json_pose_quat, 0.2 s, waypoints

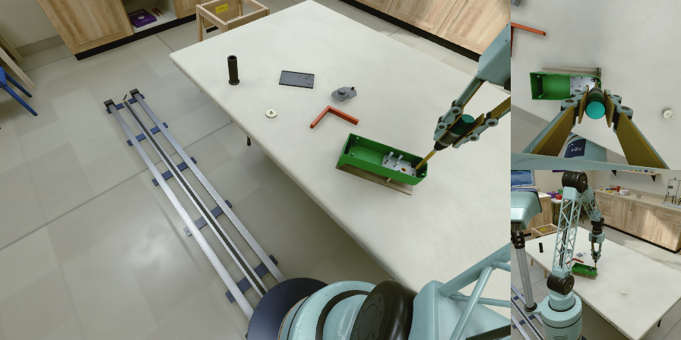R 474 -260 215, 1 0 -100, -48 -88 -1, 33. Base. Head 2 57. Camera 50 213 664, 55 2 -84, 4 -100 0
{"arm": {"position": [0.474, -0.260, 0.215], "rotation": [0.002, -0.969, 0.249, -0.003], "gripper": 0.033}, "base": [0.000, 0.000, 0.000], "head": [0.043, 0.989]}

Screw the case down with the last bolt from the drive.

{"arm": {"position": [0.476, -0.261, 0.215], "gripper": 0.000}}
